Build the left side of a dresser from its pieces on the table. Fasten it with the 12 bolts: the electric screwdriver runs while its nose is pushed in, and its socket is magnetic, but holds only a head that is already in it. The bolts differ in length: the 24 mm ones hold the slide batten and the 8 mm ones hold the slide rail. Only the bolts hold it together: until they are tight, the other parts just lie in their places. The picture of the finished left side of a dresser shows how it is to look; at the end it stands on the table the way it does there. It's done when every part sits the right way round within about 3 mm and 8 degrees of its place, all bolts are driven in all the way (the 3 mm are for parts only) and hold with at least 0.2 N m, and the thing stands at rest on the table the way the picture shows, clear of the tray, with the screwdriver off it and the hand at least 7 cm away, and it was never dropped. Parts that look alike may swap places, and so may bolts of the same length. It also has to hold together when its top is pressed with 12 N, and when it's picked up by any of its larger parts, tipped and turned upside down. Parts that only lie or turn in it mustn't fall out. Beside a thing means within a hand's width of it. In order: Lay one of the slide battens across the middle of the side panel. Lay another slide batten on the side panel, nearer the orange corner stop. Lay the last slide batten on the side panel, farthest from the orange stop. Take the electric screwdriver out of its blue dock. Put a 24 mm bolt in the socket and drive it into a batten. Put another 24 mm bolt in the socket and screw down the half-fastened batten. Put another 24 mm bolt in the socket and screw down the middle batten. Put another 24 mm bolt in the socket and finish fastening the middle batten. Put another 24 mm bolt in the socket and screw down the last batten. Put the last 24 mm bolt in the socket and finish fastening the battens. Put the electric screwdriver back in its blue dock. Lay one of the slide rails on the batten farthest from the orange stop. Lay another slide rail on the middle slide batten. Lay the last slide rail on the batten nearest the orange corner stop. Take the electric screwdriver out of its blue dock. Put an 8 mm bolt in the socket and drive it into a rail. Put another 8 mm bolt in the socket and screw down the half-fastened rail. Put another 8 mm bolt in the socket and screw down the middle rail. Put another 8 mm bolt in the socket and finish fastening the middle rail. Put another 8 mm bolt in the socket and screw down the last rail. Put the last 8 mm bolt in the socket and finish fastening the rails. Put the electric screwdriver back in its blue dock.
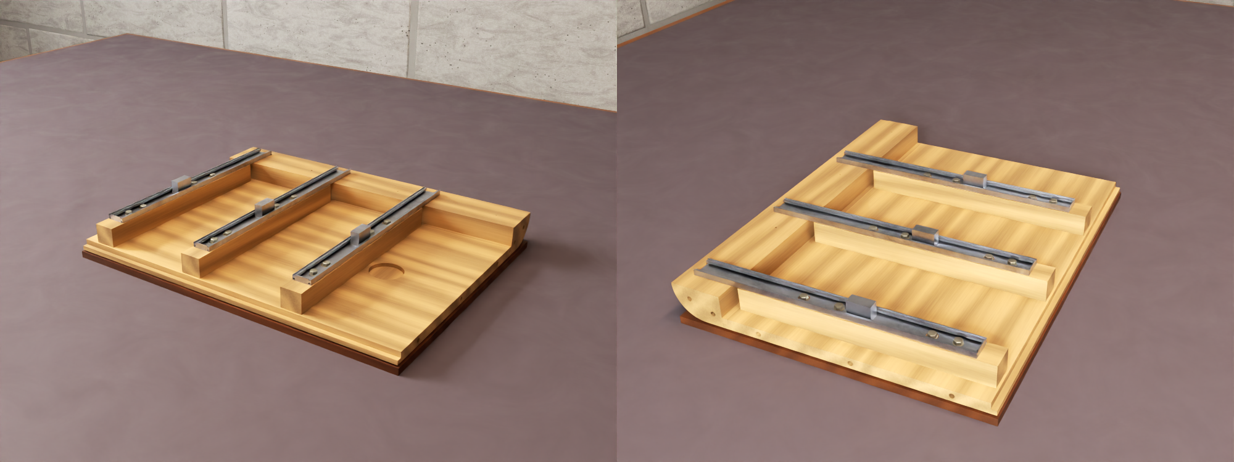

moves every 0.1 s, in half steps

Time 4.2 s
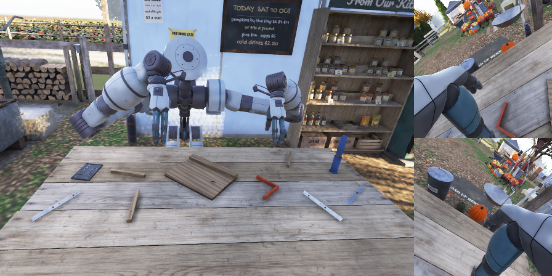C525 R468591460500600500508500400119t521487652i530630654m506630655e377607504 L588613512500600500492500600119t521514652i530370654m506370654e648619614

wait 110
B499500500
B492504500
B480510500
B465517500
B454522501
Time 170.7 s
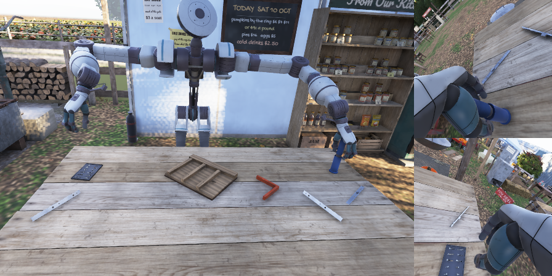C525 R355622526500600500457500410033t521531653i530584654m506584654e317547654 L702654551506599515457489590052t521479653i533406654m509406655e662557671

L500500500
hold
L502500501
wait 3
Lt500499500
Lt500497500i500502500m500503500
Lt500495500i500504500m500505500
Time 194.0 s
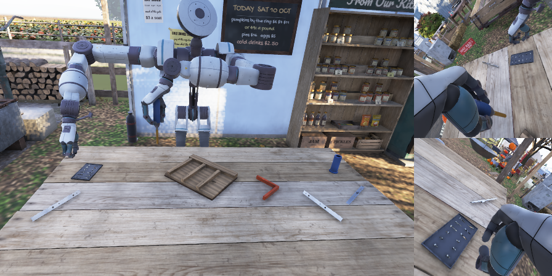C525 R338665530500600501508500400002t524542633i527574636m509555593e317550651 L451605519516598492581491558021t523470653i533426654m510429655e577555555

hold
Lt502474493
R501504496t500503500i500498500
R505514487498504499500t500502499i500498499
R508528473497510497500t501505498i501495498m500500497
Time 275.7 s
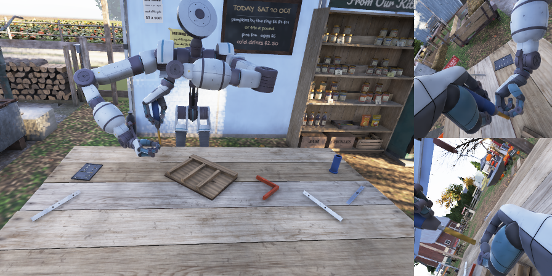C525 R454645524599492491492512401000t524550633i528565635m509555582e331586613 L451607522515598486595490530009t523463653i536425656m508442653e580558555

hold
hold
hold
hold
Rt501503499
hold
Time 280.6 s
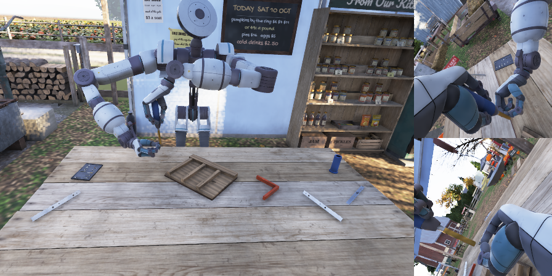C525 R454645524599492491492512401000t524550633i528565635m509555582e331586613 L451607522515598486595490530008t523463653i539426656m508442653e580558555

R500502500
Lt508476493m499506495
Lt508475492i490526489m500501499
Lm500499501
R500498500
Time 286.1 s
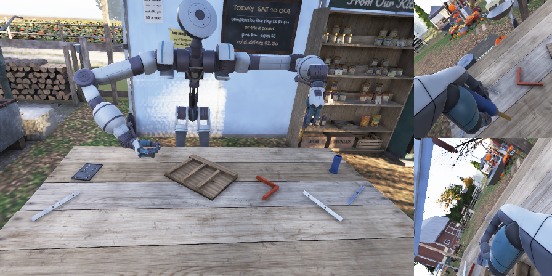C525 R454646524599492491492512401000t524550633i528565635m509555582e331586613 L648606545504600505507495600005t523463653i537427656m507448648e661552680

L607496512498482495500t510474492e498498527
Re505494498 L607502512498480495500
L608502511499480493500e499502514
Re503494497 L608498511499482493500
L605512512500482494500e500510504
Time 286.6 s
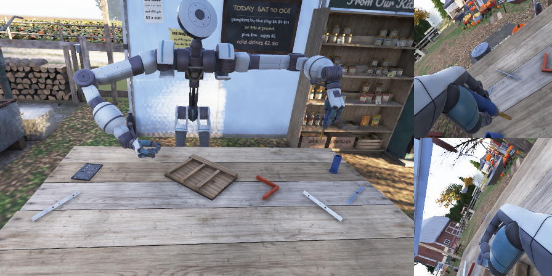C525 R454646525599492491492512401000t524550633i528565635m509555582e331586613 L673607548507600505492495600005t523464653i537427656m507449647e661551685

L606494510497482492500
L604508514500482494500
L598502513499484493500
L584508512498486495500
L560522507500488496500
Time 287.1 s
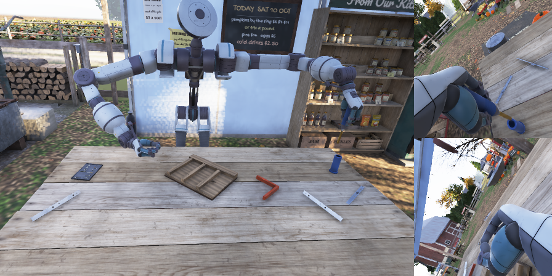C525 R454645524599492491492512401000t524550633i528565635m509555582e331585613 L701608552511599505476498597005t524464653i537427656m507449647e661551685

L533538503
L513546499
L504538500m500500501
L500524500
L500508500t510473491
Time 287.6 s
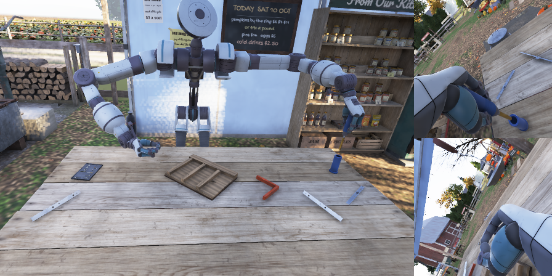C525 R454645524599492491492512401000t524550633i528565635m509555582e331585613 L704617552512599505474498597005t524464653i537427656m507449648e661552684

hold
hold
R500500500 Lt508473491
hold
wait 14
L497500501
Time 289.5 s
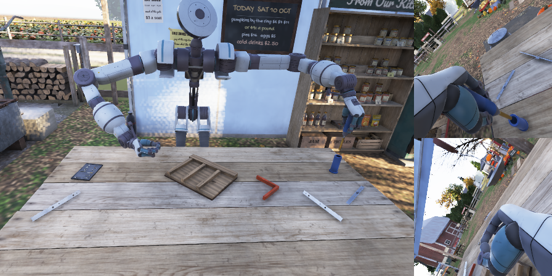C525 R454645524599492491492512401000t524550633i528565635m509555582e331585613 L704617552512599505474498597005t525464653i537427656m507449648e661552684

L495512502497500497500
L492528503495500491500
L492544503495500491500
L494554504498500495500
L496556500499500497500
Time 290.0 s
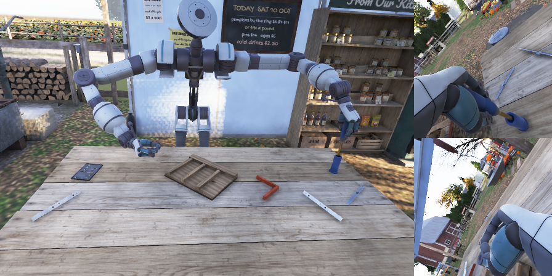C525 R454645524599492491492512401000t524550633i528565635m509555582e331585613 L703625553517599503474502597005t525464653i537427656m507449648e661551685

L496558499
L499558497
L501556498
L500548500
L499538502
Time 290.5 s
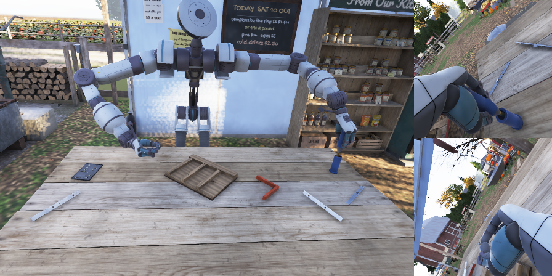C525 R454645524599492491492512401000t524550633i528565635m509555582e331585613 L703640552517598503474502597005t525464653i537427656m507449648e661553682

L499528502
L499522502
L500516500
L502514501
L502514501
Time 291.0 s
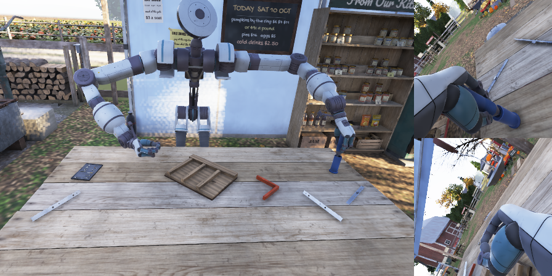C525 R454645524599492491492512401000t524550633i528565635m509555582e331585613 L703647552517598503474502597005t525464653i537427656m507449648e662554680

L500514500
hold
hold
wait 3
L500498500
L500500500
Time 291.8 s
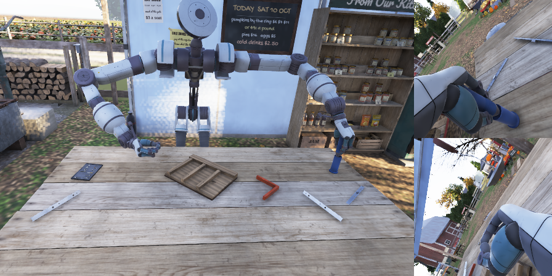C525 R454645524599492491492512401000t524550633i528565635m509555582e331585613 L703649552517598502474502597005t525464653i537427656m507449648e662554679

L499502502
L499504502
L500498500
hold
L500498500
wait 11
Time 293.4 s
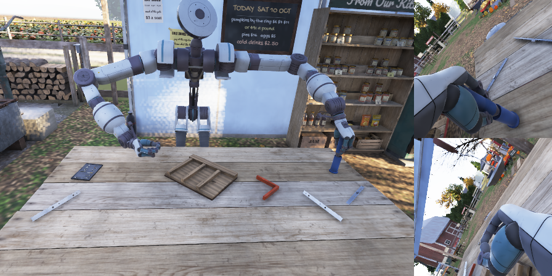C525 R454645524599492491492512401000t524550633i528565635m509555582e331585613 L703649552517598502474502597005t525464653i537427656m507449648e662554679

Lt508475493i492523491
L499500502t504488497i496512496
Lt500500499i501500500
Lt499501500i502500500m500499500
L500498500
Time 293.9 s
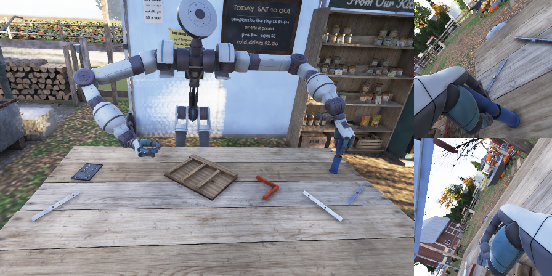C525 R454645524599492491492512401000t524550633i528565635m509555582e331585613 L703649552517598502474502597010t525466653i538424657m507448648e662554679

Lt500501500i500500499m500498500
Li500500499m500497501
Lt500504499i500496499m500493501
Lt498506500i499493499m501482504
Lt497509499i497490498m501477504
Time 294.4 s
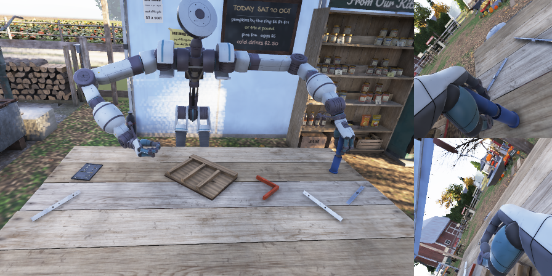C525 R454645524599492491492512401000t524550633i528565635m509555582e331585613 L703649552517598502474502597024t524471653i537418655m508436651e662554679

Lt497508500i496490498m501475504
Lt498508500i497492499m501480502
Lt499508500i498493500m501482501
Lt500505500
Lt500502500m500494501
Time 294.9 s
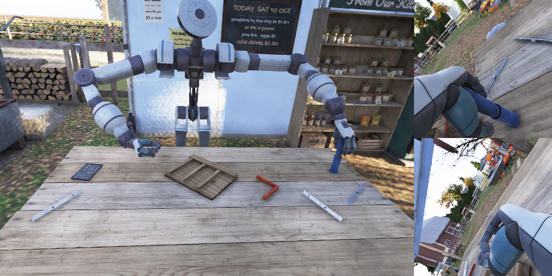C525 R454645524599492491492512401000t524550633i528565635m509555582e331585613 L703649552517598502474502597055t521482653i533406654m509407654e662554679

Lt500499500
Lt500498500
Lt500497500
Lt500497500
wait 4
L500496500
L500484500
L500470500
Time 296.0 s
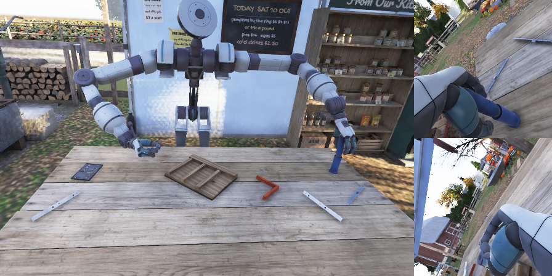C525 R454645524599492491492512401000t524550633i528565635m509555582e331585613 L703648552517598502474502597052t522479653i533406654m509406655e662554680

L500458500
L500446500
L499428497
L498412495
L495402496
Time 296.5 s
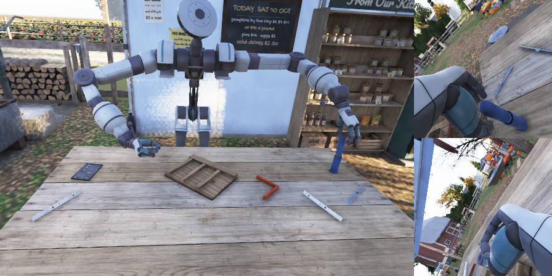C525 R454645524599492491492512401000t524550633i528565635m509555582e331585613 L703629552517598502474502597052t522479653i533406654m509406655e661551684

L495402496
L497412497
L500432500500500500500
L504454501
L504472501
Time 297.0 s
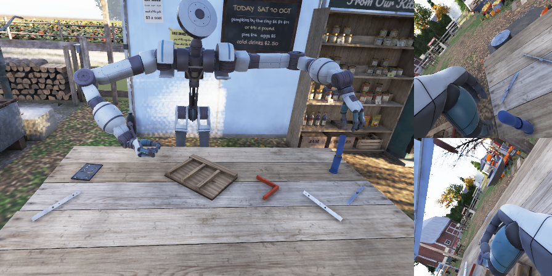C525 R454645524599492491492512401000t524550633i528565635m509555582e331585613 L703611552518598502474503597052t522479653i533406654m509406655e661549686

L502486501
hold
hold
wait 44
L496508500502500501500
L490522503506500502500
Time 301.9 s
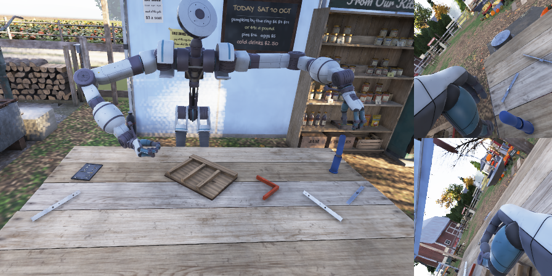C525 R454645524599492491492512401000t524550633i528565635m509555582e331585613 L703610552517598503474502597052t522479653i533406654m509406655e661549686

L486540503509498504500
L484554502510498506500
L487564499509498506500
L497568497
L503568497502500501500
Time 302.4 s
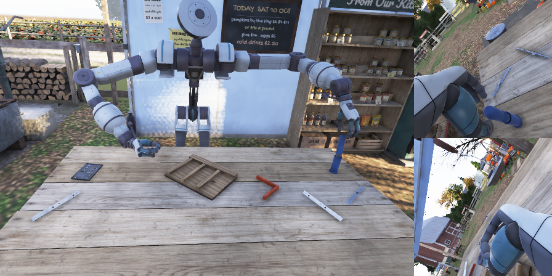C525 R454645524599492491492512401000t524550633i528565635m509555582e331585613 L700624552514599509473495596052t522479653i533406654m509406655e661551682

L505568498
L503566497
L503562499
L503552499
L503538499
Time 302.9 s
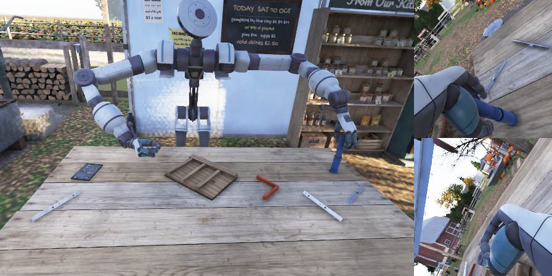C525 R454645524599492491492512401000t524550633i528565635m509555582e331585613 L701640552513599510473494596052t522479653i533406654m509406655e662553678

L501520498
L500508500
hold
hold
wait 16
L501510498
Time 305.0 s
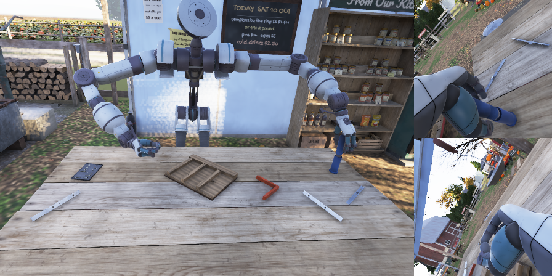C525 R454645524599492491492512401000t524550633i528565635m509555582e331585613 L701643552513599510473494596052t522479653i533406654m509406655e662554677

L501524498501500498500
L501534496
L501534496
L501528498
L500522500
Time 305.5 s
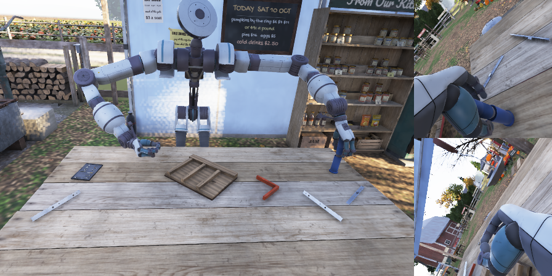C525 R454645524599492491492512401000t524550633i528565635m509555582e331585613 L701651551514598510473494596052t522479653i533406654m509406655e662555675

L500514500498500499500
hold
hold
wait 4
L500504500
L500506500
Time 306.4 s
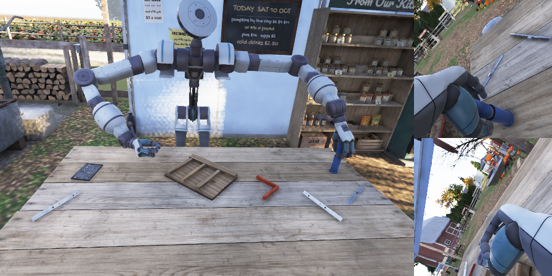C525 R454645524599492491492512401000t524550633i528565635m509555582e331585613 L701653551514598509473495596052t522479653i533406654m509406655e662556674

L500506500
L500506500
L499506502
L499508502
L500500500
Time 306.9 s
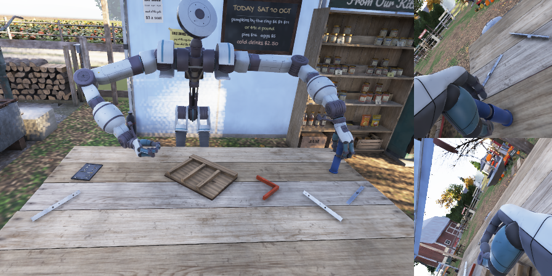C525 R454645524599492491492512401000t524550633i528565635m509555582e331585613 L701654551515599509473495596052t522479653i533406654m509406655e662556674

hold
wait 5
Lt500499500m500502499
Lt500495500i500504500m500505499
Lm500505500
Li500504500m500504500
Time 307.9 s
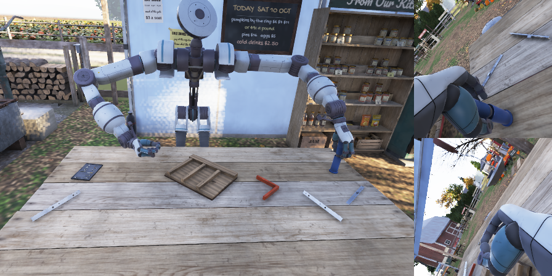C525 R454645524599492491492512401000t524550633i528565635m509555582e331585613 L701653551514598509473495596044t522475653i533409654m509411654e662556674

Lt500502500i500504500m500504500
Lm500505500
Li500504500
Li500504500m500504500
Lm500505500
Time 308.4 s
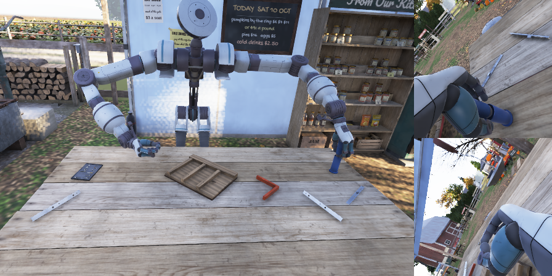C525 R454645524599492491492512401000t524550633i528565635m509555582e331585613 L701653551514598509473495596041t522477653i533415654m509417654e662556674

Li500504500
Li500503500m500504500
Li500504500m500505500
Li500504500
Lm500505500
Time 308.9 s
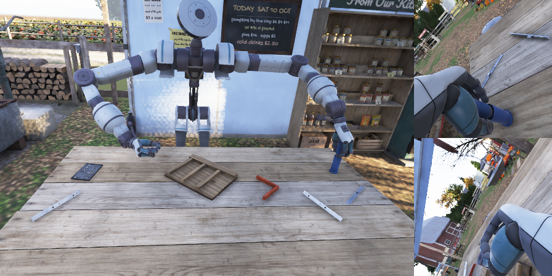C525 R454645524599492491492512401000t524550633i528565635m509555582e331585613 L701653551514598509473495596035t522477653i533420654m509424654e662556674

Li500504500m500505500
Li500504500m501500500
hold
Li500504500m500499499
Lt500489499i500503499m499506498
Lt501478496i499507497m499511496
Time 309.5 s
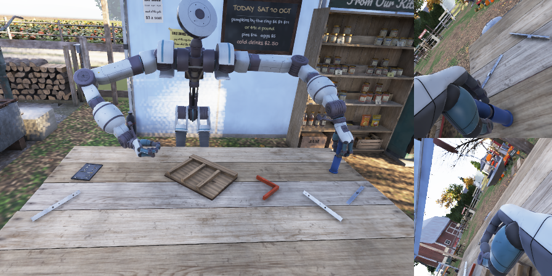C525 R454645524599492491492512401000t524550633i528565635m509555582e331585613 L701653551515599509473495596027t522473653i534424654m509426654e662556674

Lt502470493i498512495m499515494
L499500502t502476494i498512496m499514494
Lt502475494i498514496m499515494
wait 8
L499498502
L499488504
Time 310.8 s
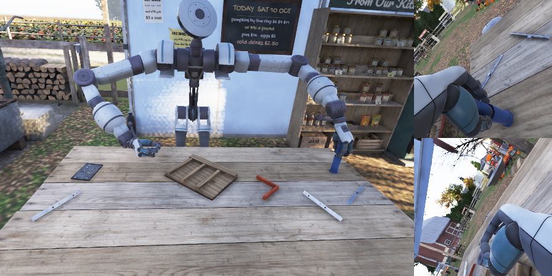C525 R454645524599492491492512401000t524550633i528565635m509555582e331585613 L701653551515598509473495596022t522469653i534426654m509427654e662556674

L499478504
L499468504i497514495
L499458502t502475493
L500448500
L501440498
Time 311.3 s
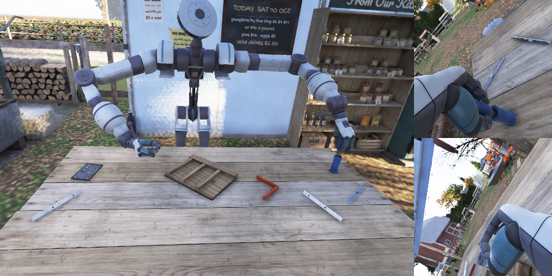C525 R454645524599492491492512401000t524550633i528565635m509555582e331585613 L701645552515598509473495596022t522469653i533426654m509428654e662554677

L498434499
L497432501
L497430501t501475493
L498432499
L497438497
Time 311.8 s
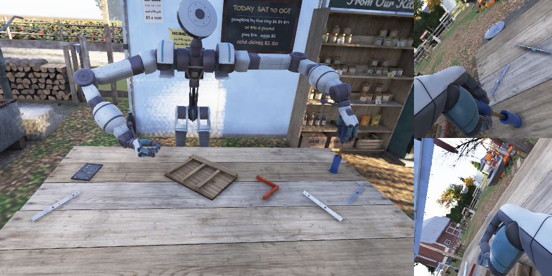C525 R454645524599492491492512401000t524550633i528565635m509555582e331585613 L701629551515598509473495596022t522469653i533426654m509428654e661551681

L499450497
L501462498
L500474500
L500486500
hold
